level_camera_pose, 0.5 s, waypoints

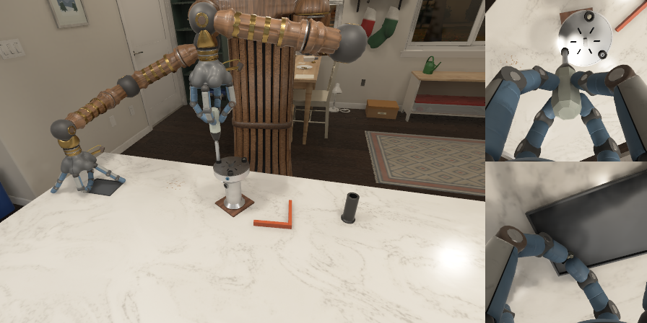R -707 671 901, 0 100 0, 19 -1 -98, 4, tips 0 -11 162, 143 0 160, 0 12 163, -143 0 160. L -107 320 792, 0 100 -2, 98 0 -19, 27, tips 0 22 178, 22 -3 176, -4 -24 178, -24 2 178. Base. Camera 1434, -2 53 85, 100 5 0
R323668475500600500519499402004t500500500i500500500m500500500r500500500 L473580448500600498598500481027t500500500i500500500m500500500r500500500 B500500500

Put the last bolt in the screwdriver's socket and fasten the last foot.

R323668475500600500518500402000t500504498i500500499m500494497r499500498 L473582448500600499598500481013t502477486i471502481m503532480r532498480
